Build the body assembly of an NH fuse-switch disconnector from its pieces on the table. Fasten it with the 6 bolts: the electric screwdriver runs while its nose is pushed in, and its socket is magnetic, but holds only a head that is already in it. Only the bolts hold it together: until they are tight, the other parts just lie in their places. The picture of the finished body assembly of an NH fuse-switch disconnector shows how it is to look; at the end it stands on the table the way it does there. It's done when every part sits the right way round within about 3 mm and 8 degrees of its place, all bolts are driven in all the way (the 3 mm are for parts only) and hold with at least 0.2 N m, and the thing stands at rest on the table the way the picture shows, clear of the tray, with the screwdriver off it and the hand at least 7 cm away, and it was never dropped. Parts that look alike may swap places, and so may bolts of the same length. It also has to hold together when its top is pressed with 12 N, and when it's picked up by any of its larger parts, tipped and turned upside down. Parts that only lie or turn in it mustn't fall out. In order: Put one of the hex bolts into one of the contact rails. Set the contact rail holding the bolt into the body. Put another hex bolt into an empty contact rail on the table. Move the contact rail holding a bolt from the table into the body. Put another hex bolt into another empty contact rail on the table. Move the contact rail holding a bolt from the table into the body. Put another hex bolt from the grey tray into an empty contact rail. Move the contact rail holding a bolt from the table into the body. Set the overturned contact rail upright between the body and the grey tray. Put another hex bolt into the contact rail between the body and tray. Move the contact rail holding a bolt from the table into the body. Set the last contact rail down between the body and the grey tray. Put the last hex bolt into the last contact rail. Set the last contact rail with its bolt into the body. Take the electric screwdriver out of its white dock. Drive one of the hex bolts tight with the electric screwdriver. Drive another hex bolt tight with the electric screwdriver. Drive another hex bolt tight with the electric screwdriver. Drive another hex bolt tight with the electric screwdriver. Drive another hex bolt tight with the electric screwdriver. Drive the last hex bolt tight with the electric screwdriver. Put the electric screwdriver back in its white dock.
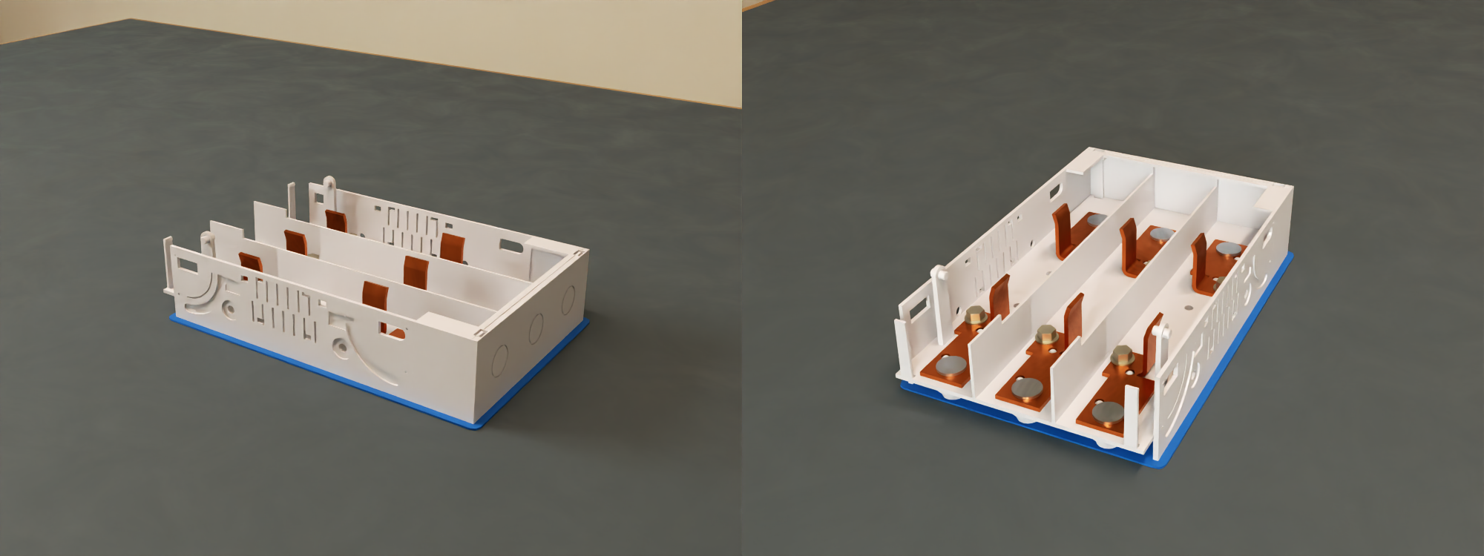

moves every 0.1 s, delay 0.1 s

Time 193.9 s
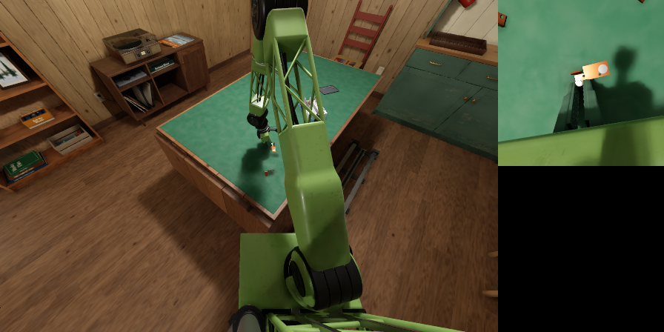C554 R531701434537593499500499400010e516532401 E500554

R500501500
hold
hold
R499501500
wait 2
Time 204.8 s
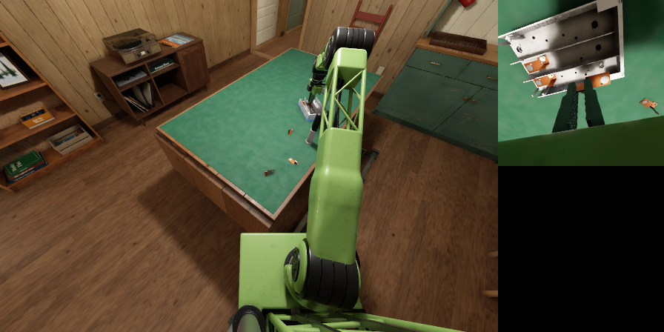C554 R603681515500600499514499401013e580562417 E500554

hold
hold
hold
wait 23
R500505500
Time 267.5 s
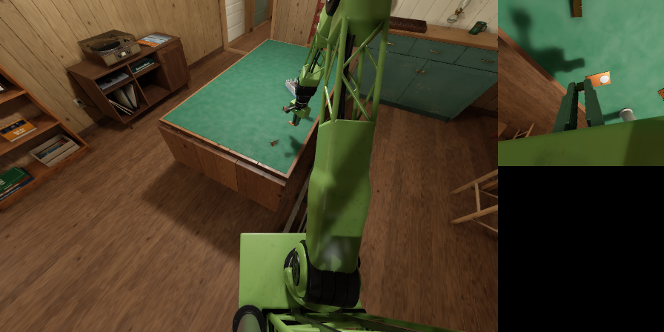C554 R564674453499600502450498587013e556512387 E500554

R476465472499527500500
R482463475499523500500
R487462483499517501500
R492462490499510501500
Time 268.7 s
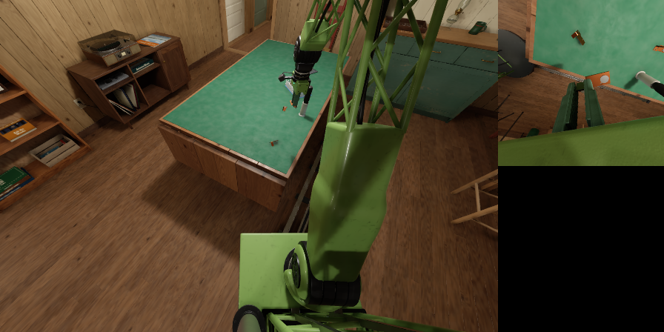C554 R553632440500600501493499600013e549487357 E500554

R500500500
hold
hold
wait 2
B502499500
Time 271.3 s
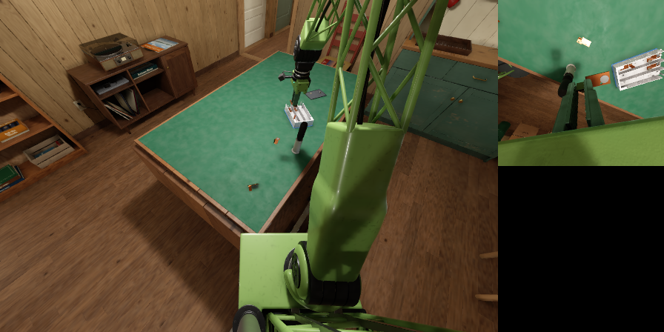C554 R553632440500600501493499600013e549487357 E500554

B555456515
B553456514
B552457513
B550459513
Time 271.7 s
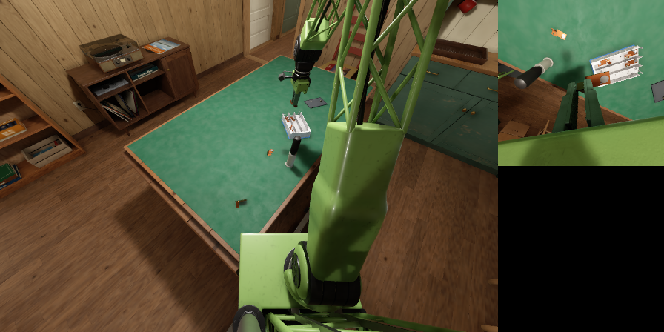C554 R553632440500600501493499600013e549487357 E500554

B546460513
B543461512
B541463511
B538466510
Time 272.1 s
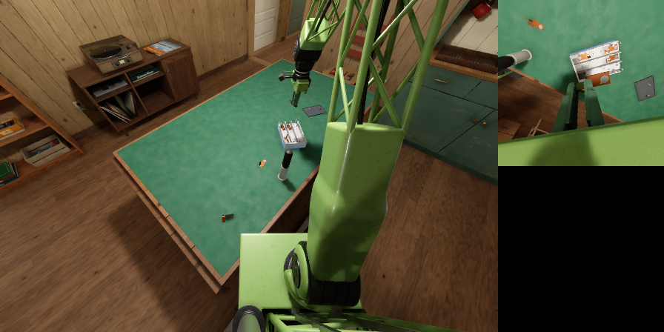C554 R553632440500600501493499600013e549487357 E500554

B534469509
B529471508
B526474507
B523478506
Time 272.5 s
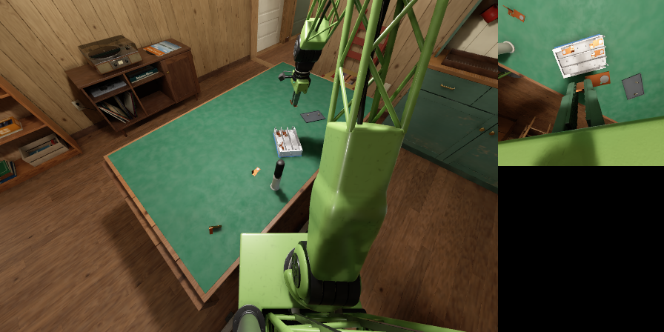C554 R553632440499600501493499600013e549487357 E500554

B519482505
B514486504
B510490503
B506494502
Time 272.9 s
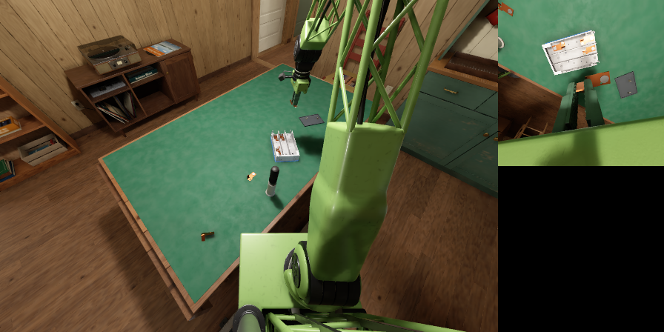C554 R553632440500600501493499600013e549487357 E500554

hold
hold
hold
hold
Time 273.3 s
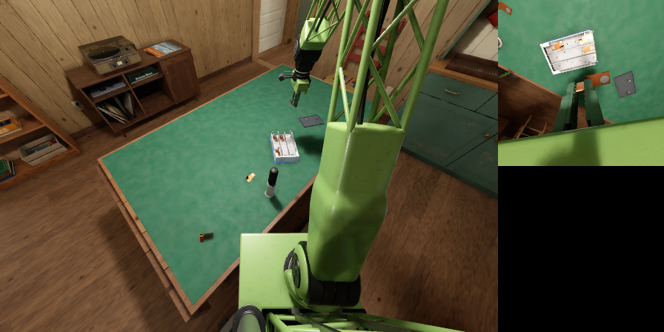C554 R553632440500600501493499600013e549487357 E500554

hold
hold
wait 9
R502500501
R505500503
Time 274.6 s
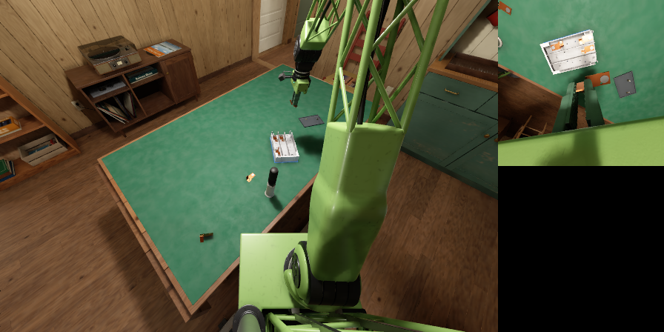C554 R553632440500600501493499600013e549488357 E500554

R508501505
R510504506500501500500
R509509505
R504516502
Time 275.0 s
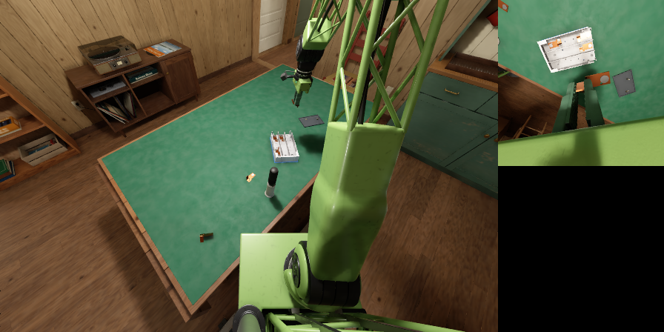C554 R557633442499600501494499600013e552489360 E500554

R500523499
R500530498
R501536499
R501539499
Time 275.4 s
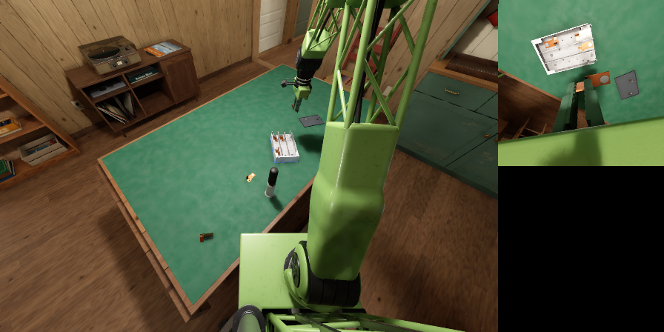C554 R558645442500600501494499600013e552495368 E500554

R501539499
R501539501
R501539502
R501538501
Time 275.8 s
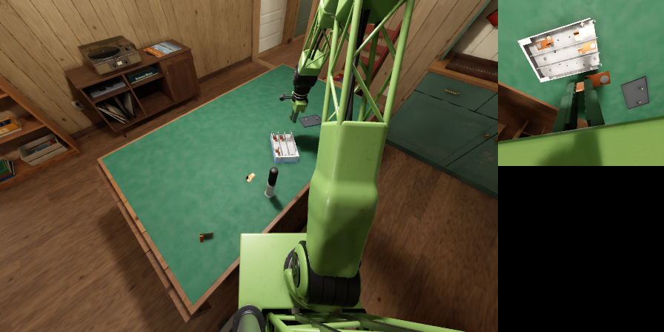C554 R558663442499600501494499600013e553505379 E500554

R500536501
R498532501
R498526501
R499516500
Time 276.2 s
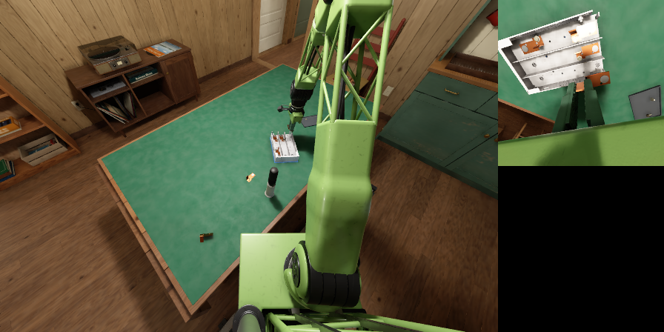C554 R558678443499600501493499600013e554514388 E500554

R499509500
hold
hold
hold
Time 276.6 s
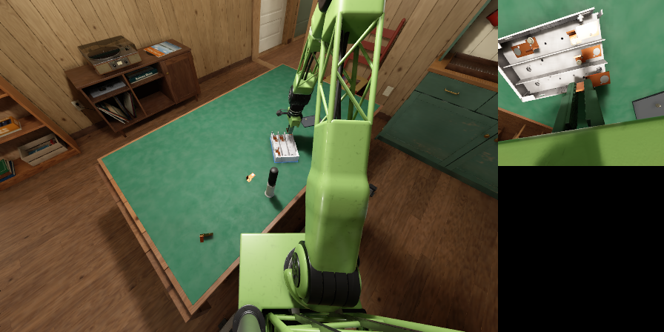C554 R557682443499600501493499600013e554515390 E500554

hold
hold
hold
hold
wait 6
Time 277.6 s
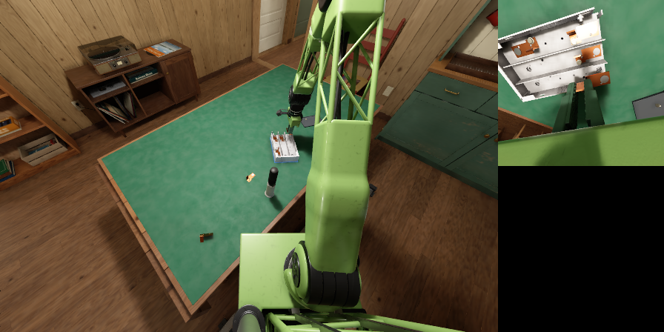C554 R557682443499600501493499600013e554515390 E500554

hold
hold
hold
hold
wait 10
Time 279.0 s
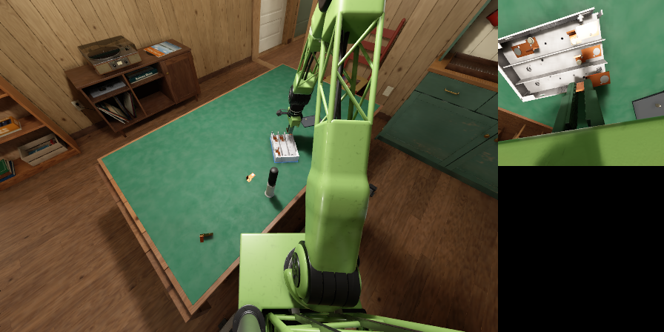C554 R557682443499600501493499600013e554515390 E500554

hold
R500502500
R500511500
R501521500
R502521501
R502513501
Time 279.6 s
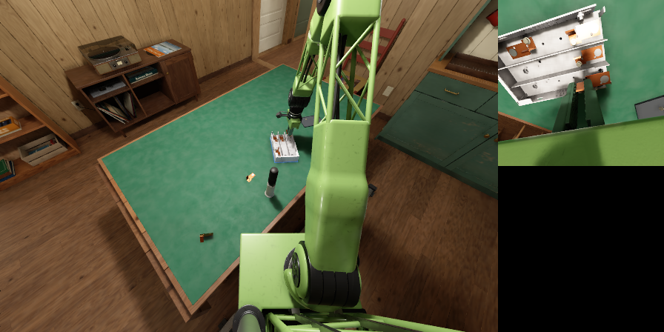C554 R558688443499600501493499600013e554520394 E500554

R502509501
R502511502
R501510502
R499506501
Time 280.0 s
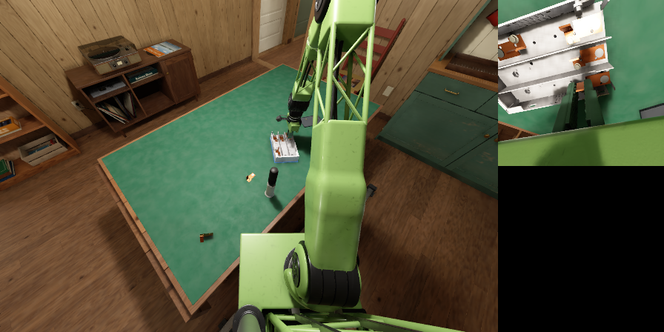C554 R558693444499600501493499600013e555524397 E500554

R499503500
hold
hold
hold
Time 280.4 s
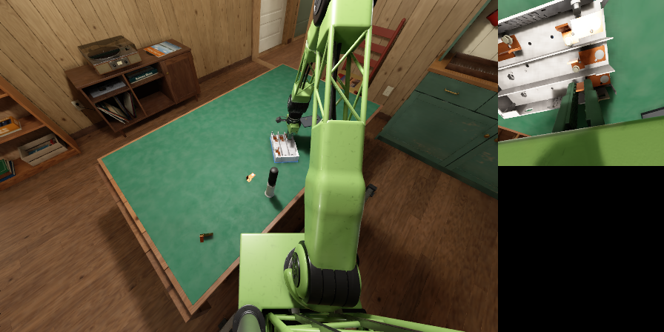C554 R558694444499600501493499600013e555524398 E500554

hold
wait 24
R501500499
hold
hold
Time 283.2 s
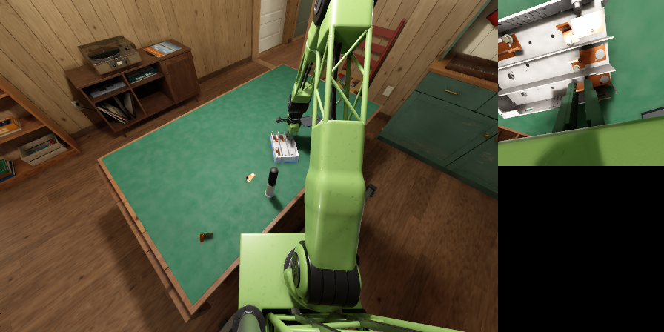C554 R558694444499600501493499600013e555524398 E500554

hold
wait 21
R500501500
R500504500
R500507500e500508499
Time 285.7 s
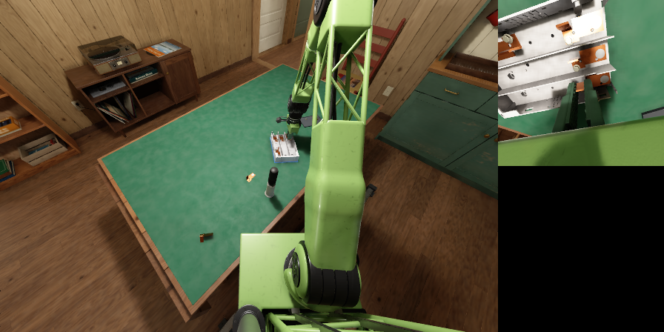C554 R558694444499600501493499600013e555525398 E500554

R500506500
R500502500
hold
hold
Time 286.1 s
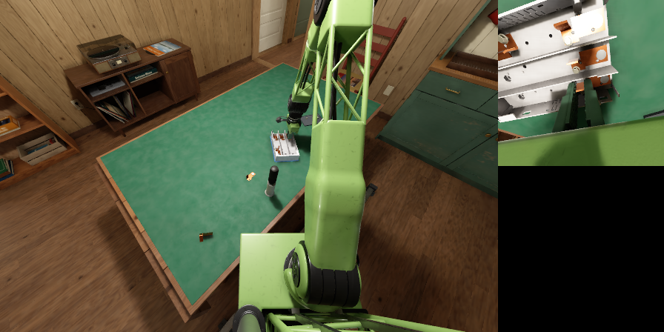C554 R558694444499600501493499600013e555524398 E500554

hold
hold
hold
hold
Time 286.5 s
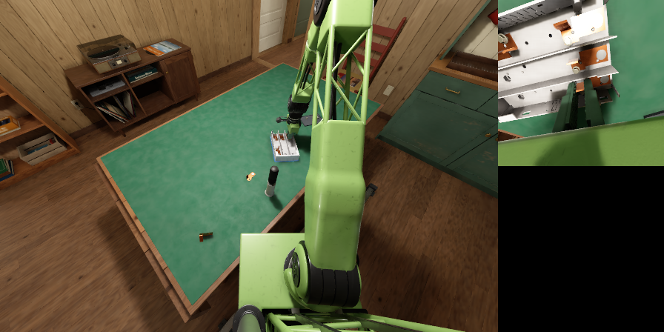C554 R558694444499600501493499600013e555524398 E500554

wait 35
R500500500500500500514
R500500500500500500507
hold
hold
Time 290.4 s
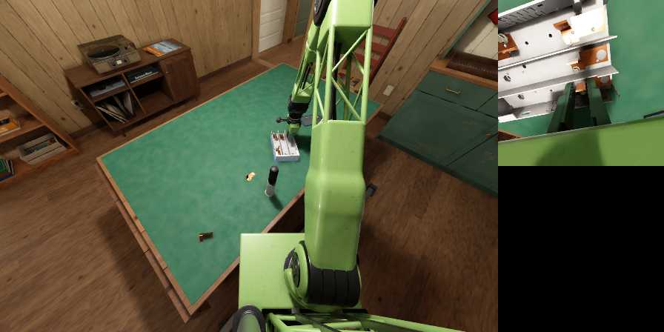C554 R558694444499600501493499600022e555524398 E500554

hold
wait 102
R500498500
R499494499
R499487498500500500505
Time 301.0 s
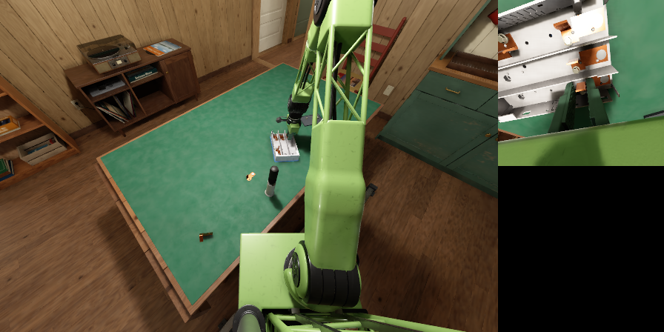C554 R558693443499600501493499600020e555523397 E500554

R500478498
R499472495498500499513
R495470488494500497500
R490474479490500494527
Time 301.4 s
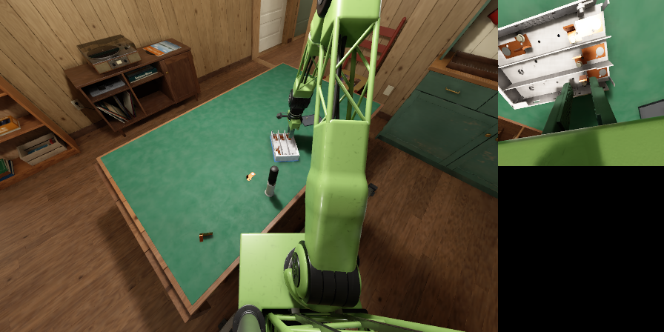C554 R558683441500600499494501600035e553515390 E500554

R487481470486501489500
R486488467486501484520
R487495469489501481500
R491499474493501482500
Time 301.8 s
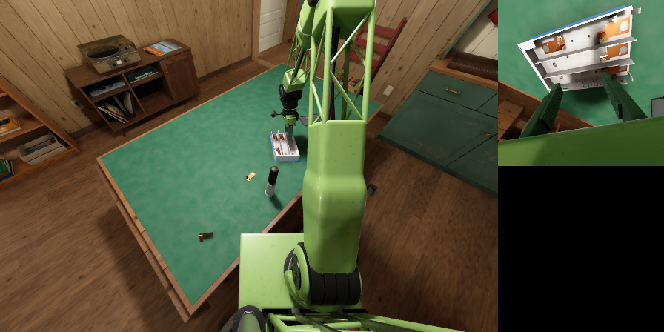C554 R552676429519596480497520598068e539512387 E500554

R495500483496501487500
R498500490498500492500
hold
hold
